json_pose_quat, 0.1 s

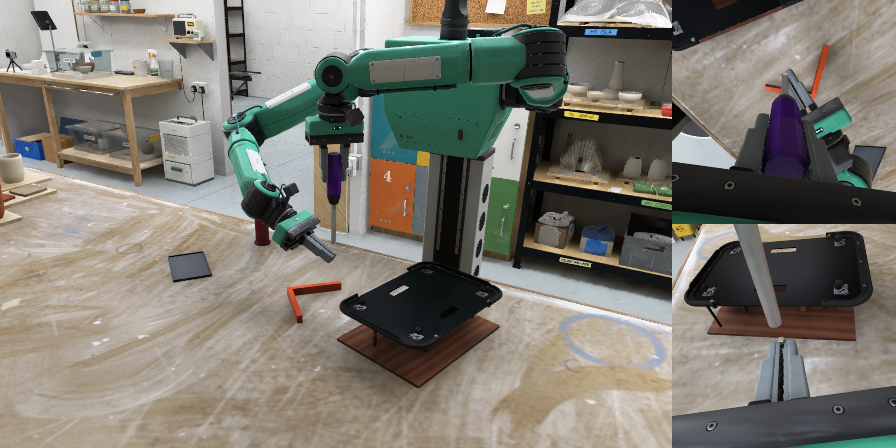R 610 -54 128, 0 89 -46, 100 0 0, 2. L 607 -44 314, -3 -3 -100, 71 -71 0, 29. Base. Camera 1539 510 650, -80 -47 -38, -51 86 1
{"right": {"position": [0.610, -0.054, 0.128], "rotation": [0.369, -0.604, -0.603, -0.369], "gripper": 0.002}, "left": {"position": [0.607, -0.044, 0.314], "rotation": [0.009, 0.923, 0.384, -0.021], "gripper": 0.029}, "base": [0.000, 0.000, 0.000]}

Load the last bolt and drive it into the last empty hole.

{"right": {"gripper": 0.004}, "left": {"position": [0.606, -0.043, 0.311], "gripper": 0.000}}
